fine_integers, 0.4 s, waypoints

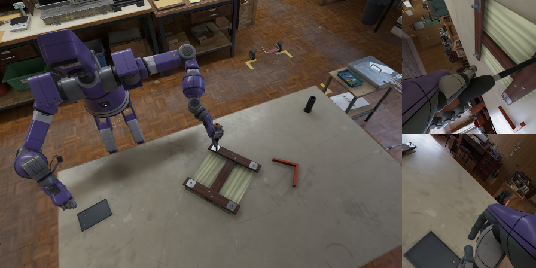R 557 -211 174, -1 -1 -100, 94 34 -1, 4, tips 18 33 106, 18 61 108, 6 44 74, -10 40 66. L 506 543 181, 47 82 -34, -85 52 9, 0, tips 65 -96 79, 21 -30 71, 5 -26 64, -11 -25 57. Base. Camera 1136 202 1119, -58 19 -79, 37 93 -5
55740,-21134,17364,18025,25722,-193,428,1756,3318,10623,1802,6126,10789,641,4367,7393,-992,3995,6580,50563,54332,18105,-9176,17707,7624,0,6496,-9570,7899,2137,-2952,7149,536,-2553,6408,-1114,-2533,5688,0,0,0

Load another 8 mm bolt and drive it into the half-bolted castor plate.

55732,-21144,17358,18026,25722,-192,419,1761,3313,10625,1800,6114,10779,629,4366,7361,-997,4058,6514,50532,54303,18305,-9202,17766,7601,0,6428,-9630,7981,2139,-2960,6864,565,-2889,6057,-1163,-2741,5311,-7,13,0
